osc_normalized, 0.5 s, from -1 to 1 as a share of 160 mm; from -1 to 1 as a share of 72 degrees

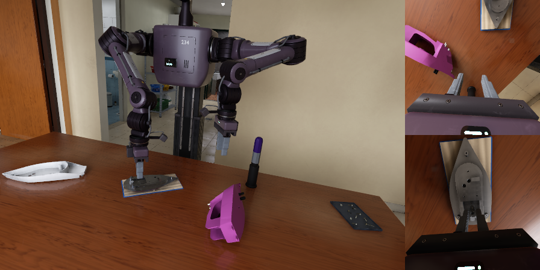R 507 15 57, 0 0 -100, 78 62 0, 17. L 403 300 173, 0 -2 -100, -86 -52 1, 42. Base. Camera 1187 418 493, -92 -23 -32, -27 96 8

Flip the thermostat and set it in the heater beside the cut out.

[-0.002, 0.000, -0.002, 0.000, 0.000, 0.000, 1.00, -0.003, 0.005, -0.002, 0.007, 0.000, 0.003, 0.23, 0.000, 0.000, 0.000]
